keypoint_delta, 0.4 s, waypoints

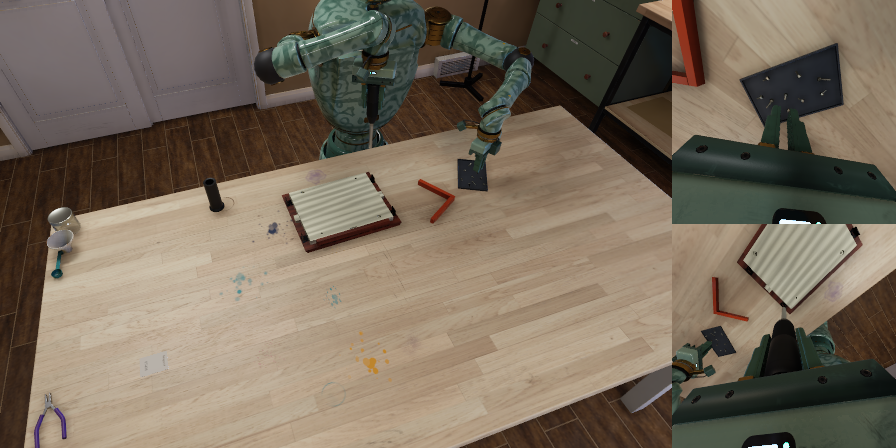R 92 706 1085, 0 100 0, -98 0 20, 33. L 453 971 1120, 0 100 0, 67 0 75, 11. Base. Camera 1030, -1 74 67, 100 1 0

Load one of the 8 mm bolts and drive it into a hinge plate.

R500499500468500507532500494 L500501502501499497501499497 B500500500
